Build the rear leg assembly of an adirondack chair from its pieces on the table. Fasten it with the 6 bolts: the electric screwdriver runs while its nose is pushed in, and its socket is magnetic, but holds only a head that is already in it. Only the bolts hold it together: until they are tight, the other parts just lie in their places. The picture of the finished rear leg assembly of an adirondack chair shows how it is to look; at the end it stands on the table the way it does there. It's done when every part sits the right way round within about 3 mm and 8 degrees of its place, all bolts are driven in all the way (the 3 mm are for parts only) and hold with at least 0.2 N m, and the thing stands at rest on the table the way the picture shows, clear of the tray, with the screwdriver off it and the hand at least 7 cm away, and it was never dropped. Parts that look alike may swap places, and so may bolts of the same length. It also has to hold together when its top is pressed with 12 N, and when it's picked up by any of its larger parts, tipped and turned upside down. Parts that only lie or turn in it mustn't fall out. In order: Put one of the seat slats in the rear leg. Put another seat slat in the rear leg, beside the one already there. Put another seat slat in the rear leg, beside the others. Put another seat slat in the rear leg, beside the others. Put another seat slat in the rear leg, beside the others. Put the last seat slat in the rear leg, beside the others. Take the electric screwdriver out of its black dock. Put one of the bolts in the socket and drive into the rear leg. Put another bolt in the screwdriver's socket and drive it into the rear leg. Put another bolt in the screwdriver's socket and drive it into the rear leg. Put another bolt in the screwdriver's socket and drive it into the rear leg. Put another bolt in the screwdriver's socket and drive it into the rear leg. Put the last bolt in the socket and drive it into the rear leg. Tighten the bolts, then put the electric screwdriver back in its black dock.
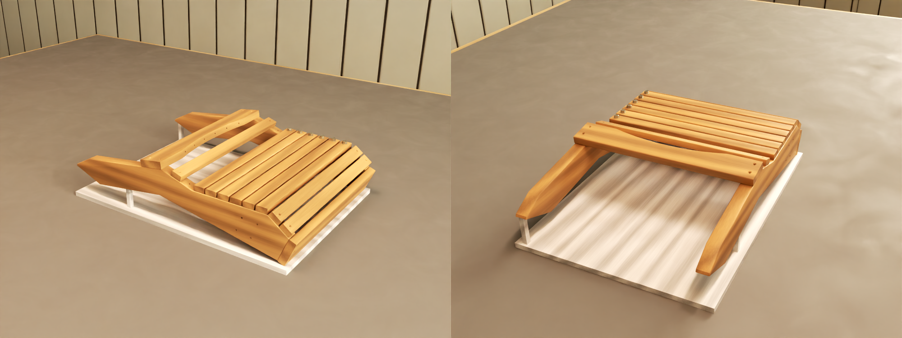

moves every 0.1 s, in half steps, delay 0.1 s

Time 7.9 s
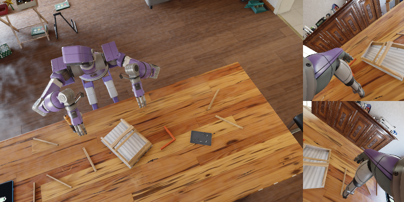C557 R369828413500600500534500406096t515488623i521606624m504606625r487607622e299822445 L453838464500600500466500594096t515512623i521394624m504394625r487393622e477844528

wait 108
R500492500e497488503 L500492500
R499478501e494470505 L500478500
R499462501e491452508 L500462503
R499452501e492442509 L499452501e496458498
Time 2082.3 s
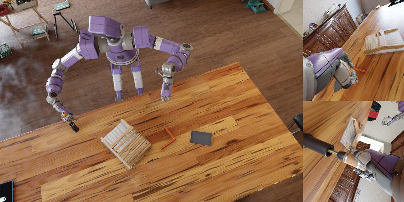C557 R325866432498535406600507501000t566596578i521532575m505528562r489527552e300844549 L497842466500600500518500598002t518466606i518440607m507457574r490460566e536821551

R500518500
R500508500
hold
hold
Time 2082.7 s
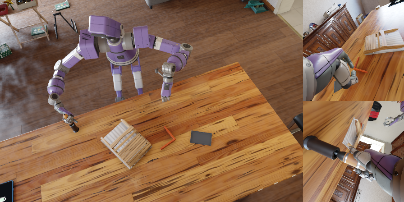C557 R325869432498535406600507501000t566596578i521532575m505528562r489527552e302846549 L497842466500600500518500598002t518466606i518440607m507457574r490460566e536821551

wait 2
R499502501
R499504501
R499508501
R500508500
R501510501
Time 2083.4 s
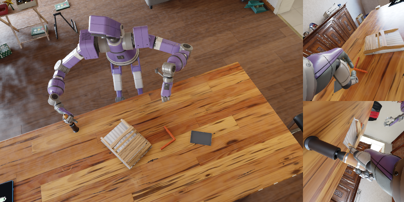C557 R325870432498535406600508501000t566596578i521532575m505528562r489527552e302847549 L497842466500600500518500598002t518466606i518440607m507457574r490460566e536821551

R501510501
R500512500
R500510500
R501510501e500500500
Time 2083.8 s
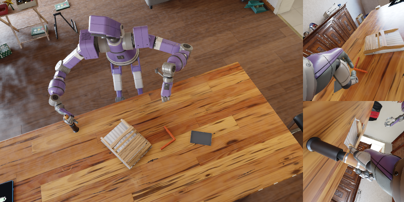C557 R325872432498535406600508501000t566596578i521532575m505528562r489527552e303848549 L497842466500600500518500598002t518466606i518440607m507457574r490460566e536821551

R500498500
hold
hold
hold
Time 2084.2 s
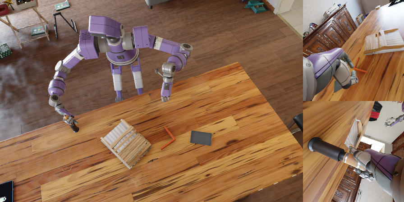C557 R325873432498535406600508501000t566596578i521532575m505528562r489527552e303848548 L497842466500600500518500598002t518466606i518440607m507457574r490460566e536821551

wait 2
R501498501m500501495r500502496
Ri500502500m500502503r500502504
R501500501500500500500i500517518m500513527r500509528
Ri501535525m500538545r499530546
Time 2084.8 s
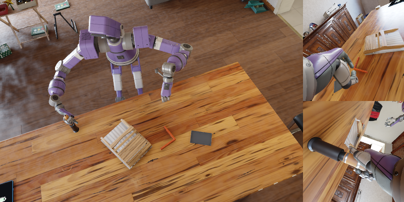C557 R325873432498535406600508501000t566595579i521532577m505528564r489527555e303848549 L497842466500600500518500598002t518466606i518440607m507457574r490460566e536821551

Ri502544524m500550542r498550546
R503500500i504539514m500545524r498545525
Ri501519505m500523507r498527509
Ri500507501m500510501
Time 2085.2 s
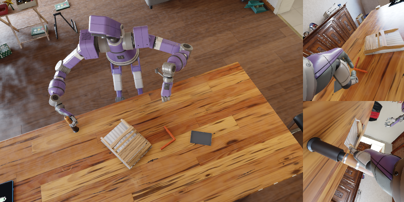C557 R325872432498535406600508501000t565596579i524578605m505578611r487575604e303848549 L498842466500600500518500598002t518466606i518440607m507457574r490460566e536821551

Ri499500500
Rr500500501
hold
hold
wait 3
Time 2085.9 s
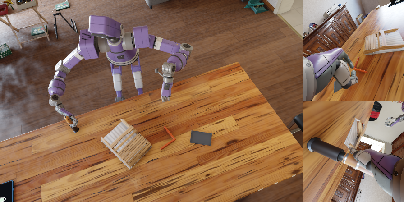C557 R325873432498535406600508501000t565596579i523581605m505584611r487578606e303848549 L497842466500600500518500598002t518466606i518440607m507457574r490460566e536821551

R499500501
R497500505
R498500510
R499500514
R499500517
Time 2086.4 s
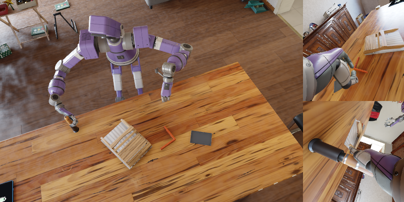C557 R325873434498535406600508501000t565596580i523581605m505584611r487578606e302847550 L497842466500600500518500598002t518466606i518440607m507457574r490460566e536821551

R498500518
R502502517
R509502516
R516500515
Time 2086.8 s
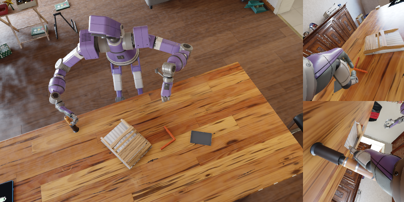C557 R325873437498535406600508501000t565596580i523581605m505584611r487578606e302847553 L497842466500600500518500598002t518466606i518440607m507457574r490460566e536821551

R522500515
R526500520
R530500527
R530500537
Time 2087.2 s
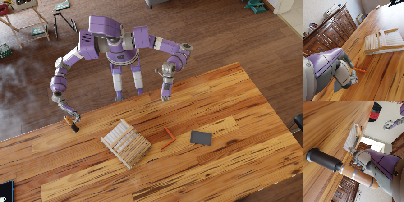C557 R330873442498535406600508501000t565596580i523581605m505584611r487578606e301847558 L497842466500600500518500598002t518466606i518440607m507457574r490460566e536821551

R533500546
R533500549
R534500550
R530500546e498488540
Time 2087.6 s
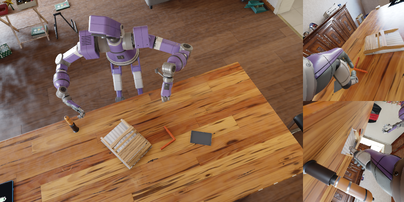C557 R336873451498535406600508501000t565596580i523581605m505584611r487578606e301846565 L497842466500600500518500598002t518466606i518440607m507457574r490460566e536821551

R523500535
R514500522
hold
R501500501
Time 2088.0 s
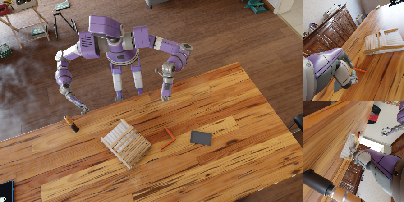C557 R340873457498535406600508501000t565596580i523581605m505584611r487578606e300844571 L497842466500600500518500598002t518466606i518440607m507457574r490460566e536821551

hold
hold
hold
hold
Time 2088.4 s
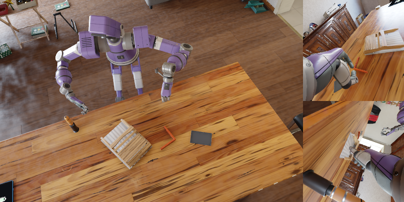C557 R340873457498535406600508501000t565596580i523581605m505584611r487578606e300844571 L497842466500600500518500598002t518466606i518440607m507457574r490460566e536821551

hold
hold
hold
hold
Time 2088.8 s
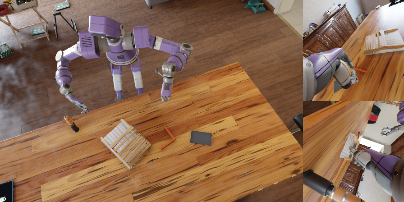C557 R340873457498535406600508501000t565596580i523581605m505584611r487578606e300844571 L497842466500600500518500598002t518466606i518440607m507457574r490460566e536821551

done
